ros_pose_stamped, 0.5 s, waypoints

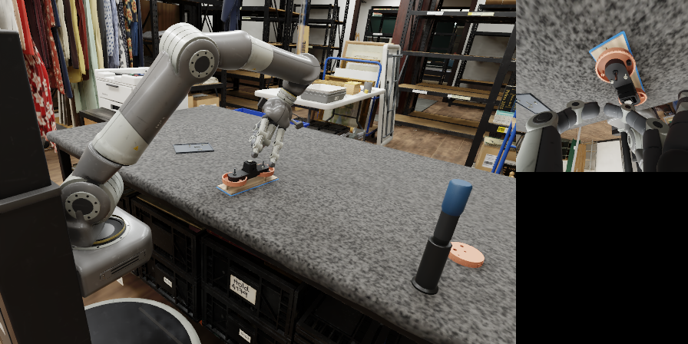R 531 -112 100, -36 33 -87, -67 -74 0, 5, tips 0 -16 158, 30 124 157, 0 13 160, -30 125 157. Base. Camera -236 -680 427, 75 53 -40, 60 -80 7
pose: {position: {x: 0.5306, y: -0.1120, z: 0.0995}, orientation: {x: -0.903, y: 0.349, z: 0.234, w: 0.091}}
gripper: {position: 0.0054}
thumb: {thumb_x: 0.0000, thumb_y: -0.0157, thumb_z: 0.1579}
index: {index_x: 0.0303, index_y: 0.1242, index_z: 0.1573}
middle: {middle_x: 0.0000, middle_y: 0.0130, middle_z: 0.1605}
ring: {ring_x: -0.0303, ring_y: 0.1246, ring_z: 0.1567}
base: {forward: 0.0000, left: 0.0000, turn_left: 0.000}

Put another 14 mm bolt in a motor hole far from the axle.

pose: {position: {x: 0.5371, y: -0.0607, z: 0.1044}, orientation: {x: -0.980, y: 0.056, z: 0.190, w: 0.007}}
gripper: {position: 0.0053}
thumb: {thumb_x: 0.0000, thumb_y: -0.0159, thumb_z: 0.1584}
index: {index_x: 0.0303, index_y: 0.1244, index_z: 0.1571}
middle: {middle_x: 0.0000, middle_y: 0.0131, middle_z: 0.1604}
